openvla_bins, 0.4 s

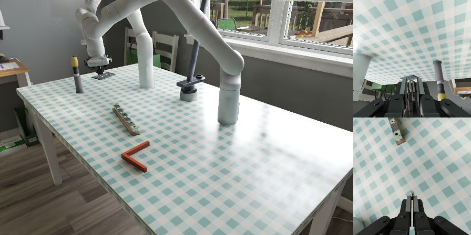R -433 -274 1505, 28 96 3, -96 28 -3, 2. L -385 -241 1334, -16 39 91, -96 17 -24, 15. Camera 1339, -1 -90 -44

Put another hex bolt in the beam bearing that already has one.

140 144 75 102 94 122 0 123 130 142 141 116 111 45
